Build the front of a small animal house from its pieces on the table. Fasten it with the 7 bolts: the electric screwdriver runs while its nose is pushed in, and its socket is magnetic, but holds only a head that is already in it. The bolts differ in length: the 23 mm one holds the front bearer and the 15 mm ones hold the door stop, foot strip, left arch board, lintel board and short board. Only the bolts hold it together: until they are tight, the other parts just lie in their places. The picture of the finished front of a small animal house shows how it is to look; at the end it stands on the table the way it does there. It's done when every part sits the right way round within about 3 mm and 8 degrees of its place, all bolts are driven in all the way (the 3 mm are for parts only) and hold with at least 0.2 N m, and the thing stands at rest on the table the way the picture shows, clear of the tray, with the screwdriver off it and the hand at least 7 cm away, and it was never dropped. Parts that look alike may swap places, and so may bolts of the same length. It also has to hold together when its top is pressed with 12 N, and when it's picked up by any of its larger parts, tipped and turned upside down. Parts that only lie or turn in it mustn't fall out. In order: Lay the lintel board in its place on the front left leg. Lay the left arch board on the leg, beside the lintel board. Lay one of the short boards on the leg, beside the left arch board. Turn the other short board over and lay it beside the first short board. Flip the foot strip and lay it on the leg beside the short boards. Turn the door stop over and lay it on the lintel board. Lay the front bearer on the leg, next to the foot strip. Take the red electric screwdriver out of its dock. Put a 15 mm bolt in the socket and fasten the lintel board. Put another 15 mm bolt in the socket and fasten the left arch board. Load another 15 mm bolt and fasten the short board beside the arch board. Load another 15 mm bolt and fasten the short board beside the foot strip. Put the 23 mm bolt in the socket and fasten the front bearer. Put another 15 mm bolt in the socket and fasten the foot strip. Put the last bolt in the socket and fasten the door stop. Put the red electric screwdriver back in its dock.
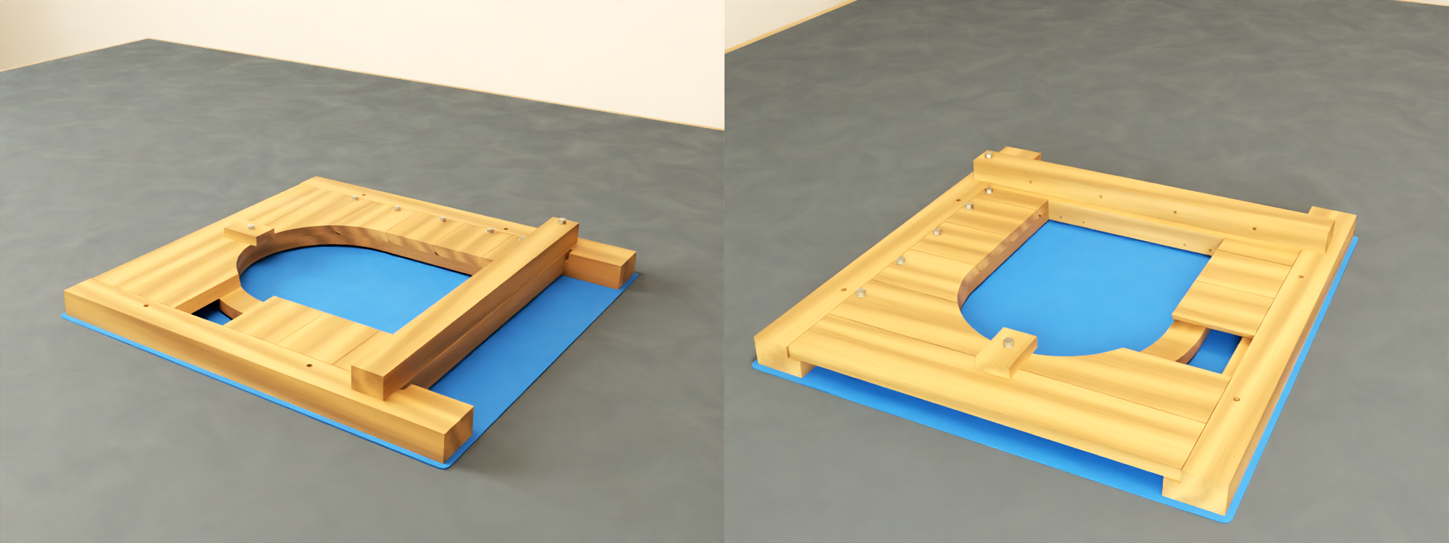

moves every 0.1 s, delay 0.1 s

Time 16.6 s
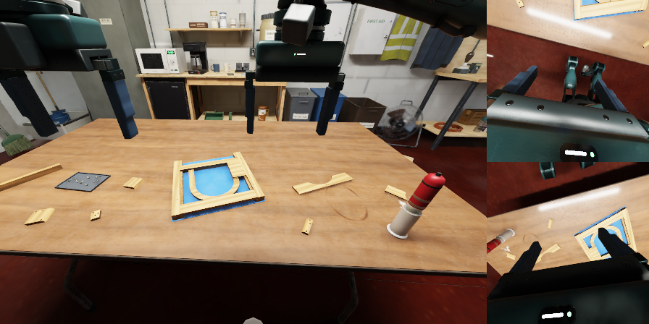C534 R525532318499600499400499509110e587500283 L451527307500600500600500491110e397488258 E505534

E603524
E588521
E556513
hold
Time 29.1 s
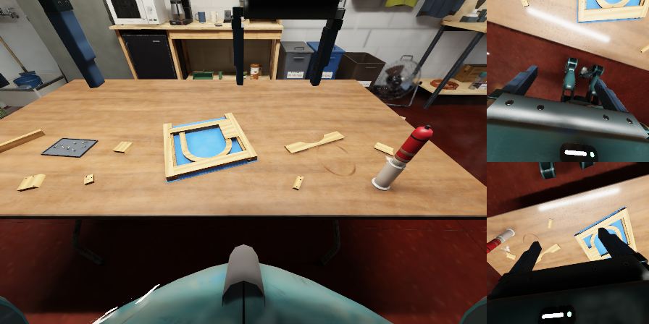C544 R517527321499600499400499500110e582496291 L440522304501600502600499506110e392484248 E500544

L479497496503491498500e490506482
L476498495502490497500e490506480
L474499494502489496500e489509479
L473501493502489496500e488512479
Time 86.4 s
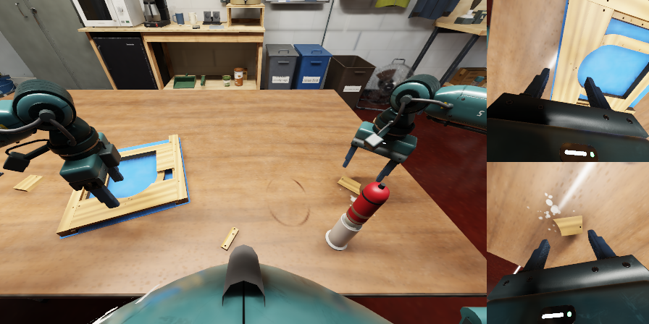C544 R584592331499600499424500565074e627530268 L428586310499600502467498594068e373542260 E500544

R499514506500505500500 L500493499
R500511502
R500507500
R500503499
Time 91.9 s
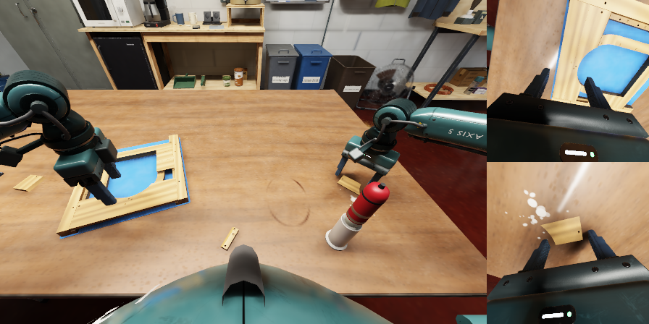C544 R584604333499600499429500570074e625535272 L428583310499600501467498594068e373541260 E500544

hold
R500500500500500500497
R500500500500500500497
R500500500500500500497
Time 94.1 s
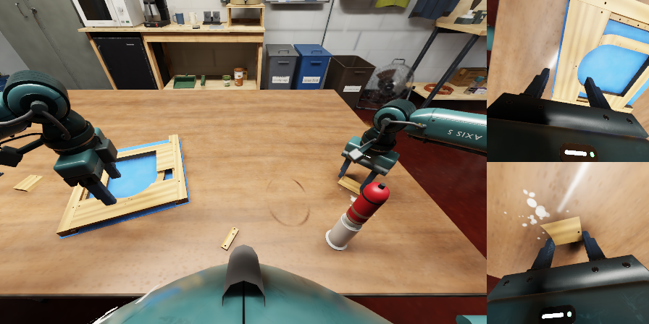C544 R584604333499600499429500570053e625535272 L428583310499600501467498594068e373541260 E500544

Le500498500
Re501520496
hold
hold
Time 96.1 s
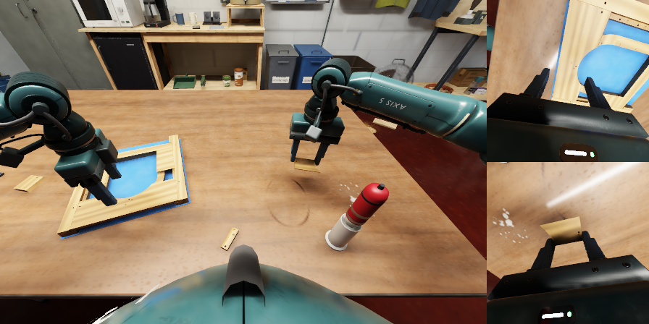C544 R542585336500600499401500517053e604540294 L428584310499600501467498594068e373541260 E500544

R452491505500480500500
R453491504500480500500
R457492503500482501500
R462493502501484501500
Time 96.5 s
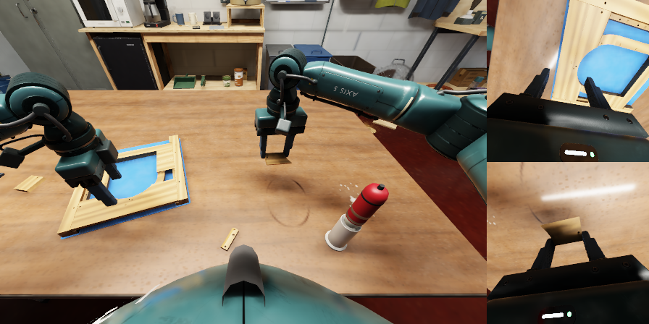C544 R522582338500600499401500487053e587537303 L428584310499600501467498594068e373541260 E500544

R472494501501488500500
R482495501500492500500
R491497501500496500500
hold
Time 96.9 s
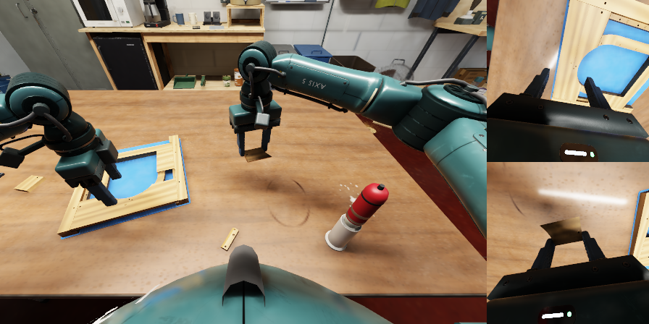C544 R509579339500600499405499468053e576535306 L428584310499600501467498594068e373541260 E500544

hold
hold
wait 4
B500503500
B499506500
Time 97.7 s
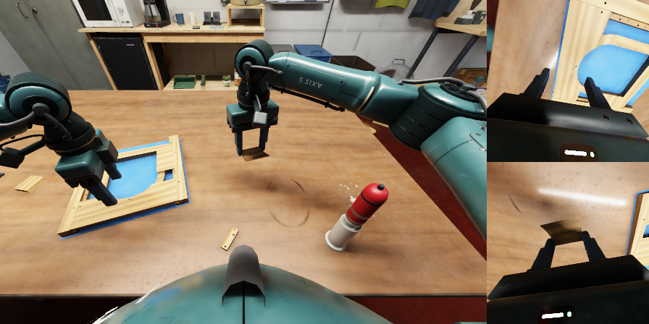C544 R508579339500600499406499467053e575535306 L428584310499600501467498594068e373541260 E500544

R499500500 B499509500
B498512500
B498515500
B498517500
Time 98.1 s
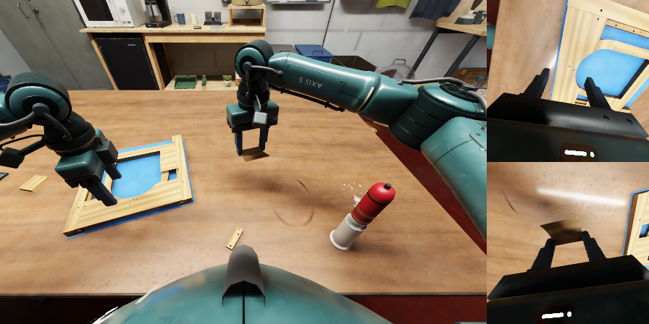C544 R508579339500600499406499467053e575535306 L428584310499600501467498594068e373541260 E500544

B498520500
B497523500
B497525500
B497527500
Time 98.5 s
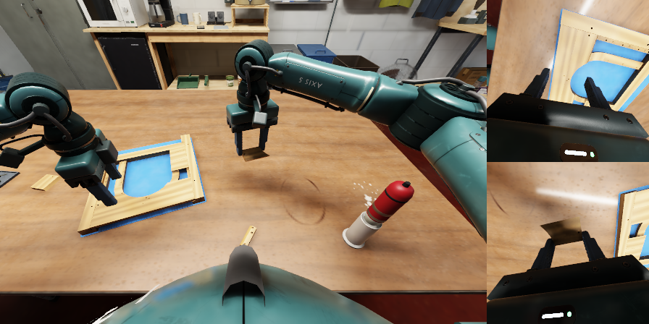C544 R508579339500600499406499467053e575535306 L428584310499600501467498594068e373541260 E500544

B496530500
B496532500
B496533500
B496535500
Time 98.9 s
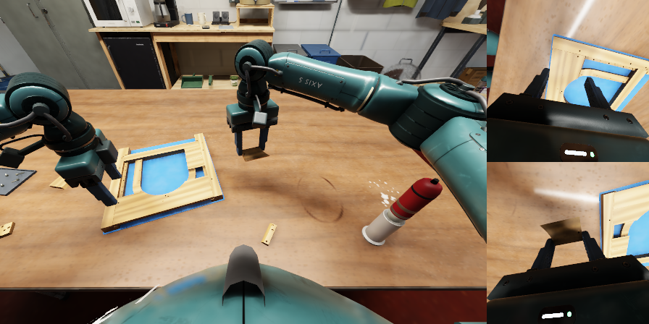C544 R508579339500600499406499467053e575535306 L428584310499600501467498594068e373541260 E500544

B495536500
L499500500 B495537500
B495538500
B495539500
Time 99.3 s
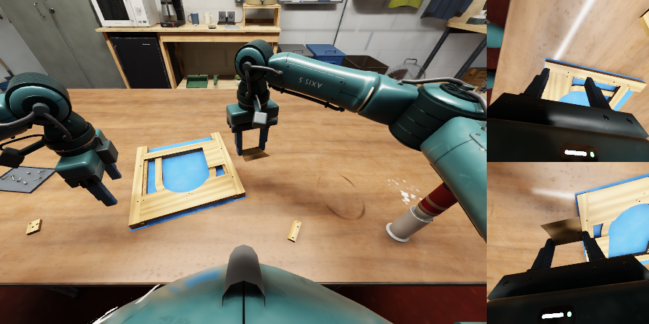C544 R508579339500600499406499467053e575535306 L428584310499600501467498594068e373541260 E500544

B495539500
B495539500
B495539500
B496539500
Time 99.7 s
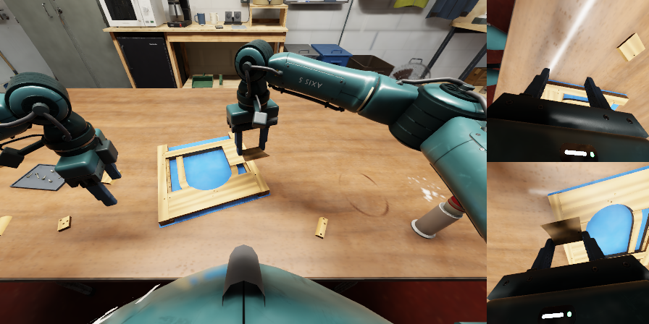C544 R508579339500600499406499467053e575535306 L428584310499600501467498594068e373541260 E500544

B496539499
B495537499
B495536500
B496535500
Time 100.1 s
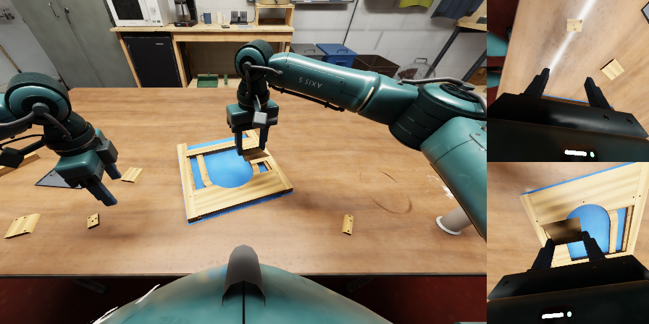C544 R508579339500600499406500467053e575535306 L428584310499600501467498594068e373541260 E500544

B496533500
B496531500
B496530500
B497528500
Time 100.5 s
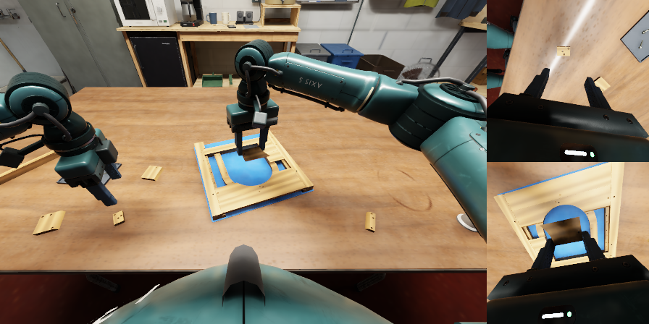C544 R508579339500600499406499467053e575535306 L428584310499600501467498594068e373541260 E500544

B497525500
B497523500
B497520500
B498517500
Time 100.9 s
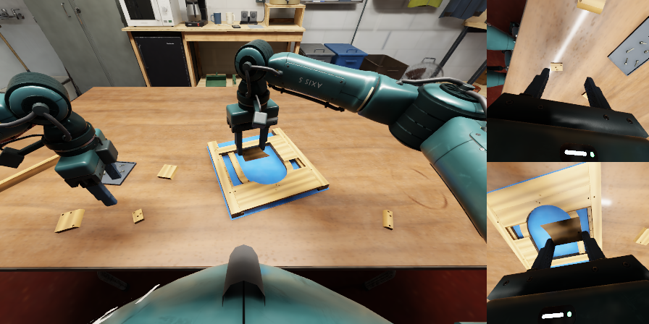C544 R508579339500600499406499467053e575535306 L428584310499600501467498594068e373541260 E500544

B498514500
B499512500
B499509500
B499506500
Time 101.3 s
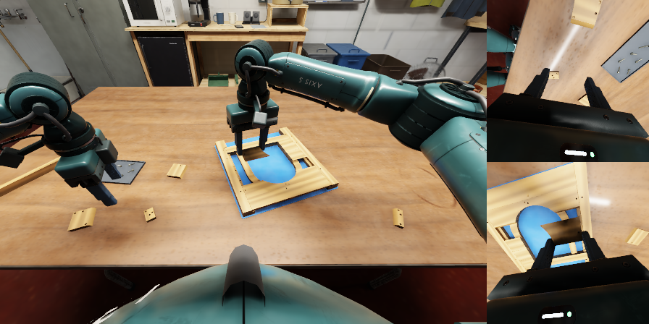C544 R508579339500600499406500467053e575535306 L428584310499600501467498594068e373541260 E500544

hold
hold
hold
hold
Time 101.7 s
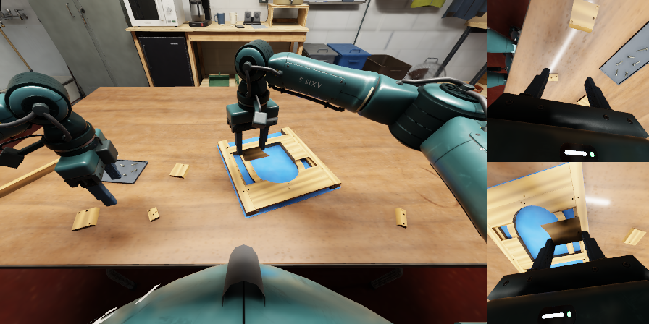C544 R508579339500600499406499467053e575535306 L428584310499600501467498594068e373541260 E500544

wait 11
R500501500
R499504500
R498509500
R497517499
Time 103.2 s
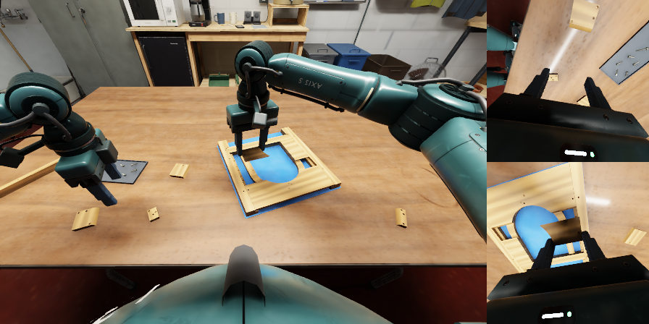C544 R508579339500600499406499467053e575536306 L428584310499600501467498594068e373541260 E500544

R497523498
R497527497
R498526498
R498521498
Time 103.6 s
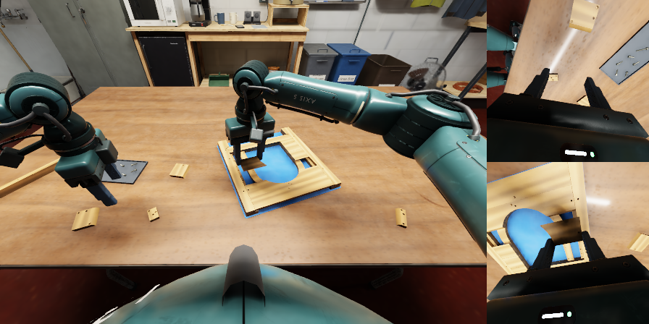C544 R507589338500600499406500467053e574540306 L428584310499600501467498594068e373541260 E500544

R499515499
R500509500
R501505501
hold
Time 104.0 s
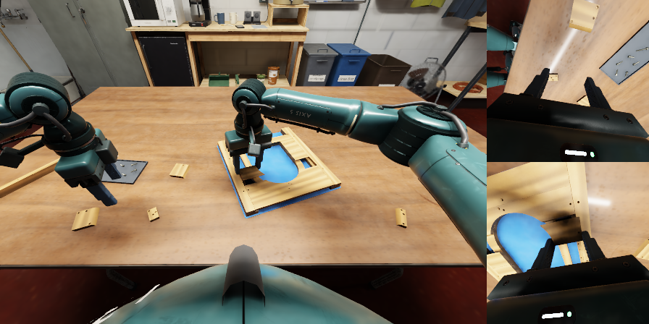C544 R506596338500600499406499467053e574544306 L428584310499600501467498594068e373541260 E500544

hold
hold
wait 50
R501502501499499503500
R502504502498499506500
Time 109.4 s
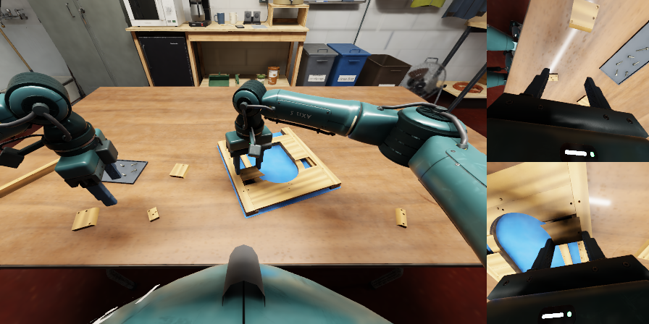C544 R506596338500600499406499467053e575544306 L428584310499600501467498594068e373541260 E500544

R503507502498499506500
R502509502499500505500
R500508501499500503500
R500506500
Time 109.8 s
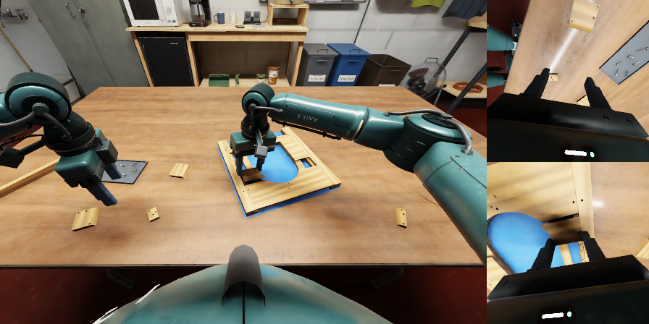C544 R507599339492600497406491466053e578547305 L428584310499600501467498594068e373541260 E500544

R499504499
R498503499
R499502499
R500501498
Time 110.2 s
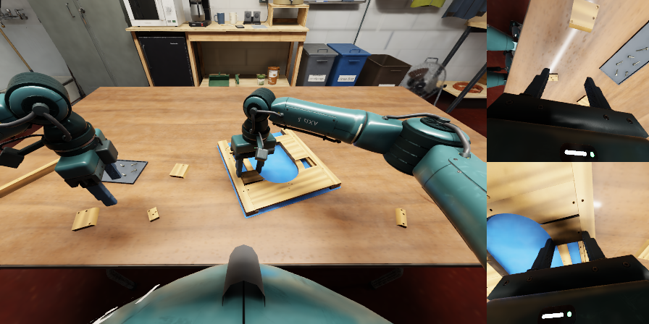C544 R507601339491599496406490466053e578548305 L428584310499600501467498594068e373541260 E500544

hold
R500500498
hold
hold
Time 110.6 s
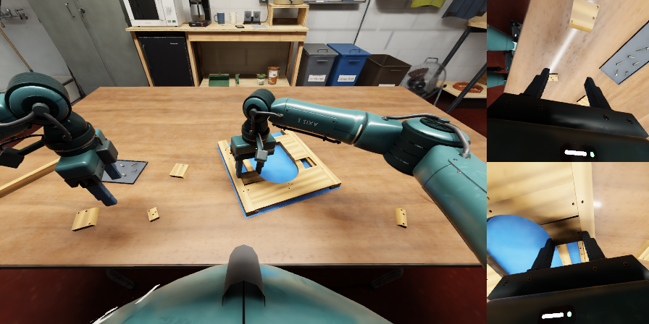C544 R507601338491600497406490466053e578548305 L428584310499600501467498594068e373541260 E500544

hold
R500501500
hold
R500500500500500500509
R500500500
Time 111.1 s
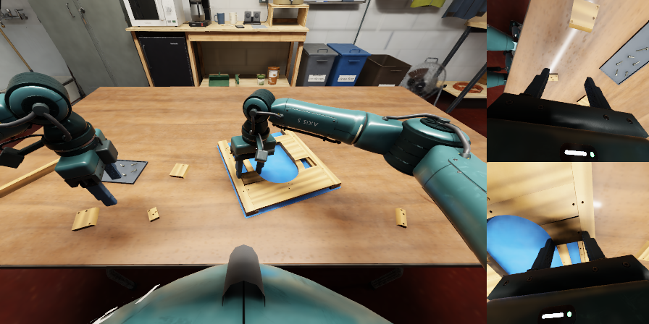C544 R507601338491600496406490466053e578548305 L428584310499600501467498594068e373541260 E500544

hold
hold
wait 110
R500499500 L501500501
R500495500 L502501504500502500500
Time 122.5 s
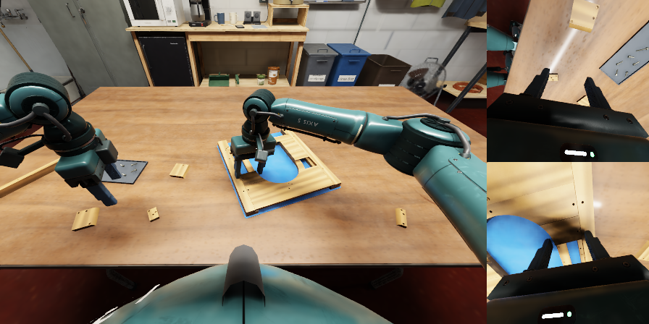C544 R507601338491600497406490466062e578548305 L428584310499600501467498594068e373541260 E500544

R501489499 L505502508500503500500
R504484499 L509503514500505500500
R509480498 L512504519500508500500
R516479495500500499500 L514506523500510500500
